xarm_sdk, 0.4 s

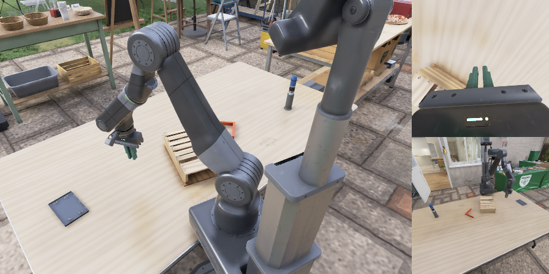R 482 234 900, 2 -5 -100, 71 70 -2, 10. Base. Camera -409 348 1645, 71 -36 -61, -45 -89 0
arm.set_servo_cartesian([482.0, 233.9, 899.7, -178.9, 2.8, 134.4])
arm.set_gripper_position(77)
base.move(0.0, 0.0, 0.0)

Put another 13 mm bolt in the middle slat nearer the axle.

arm.set_servo_cartesian([457.9, 323.5, 890.2, -179.3, 17.0, 126.1])
base.move(0.0, 0.1, 0.0)
